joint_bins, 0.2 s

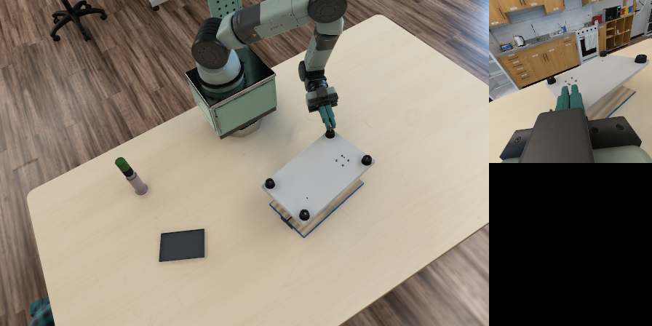R joints -49 61 15 132 77 -98 11, 344 171 181, 93 -34 -14, -34 -94 -5, 6. Camera 894 -322 1084, -53 18 -83, 49 86 -13

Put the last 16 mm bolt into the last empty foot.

128 131 127 127 128 128 130 0
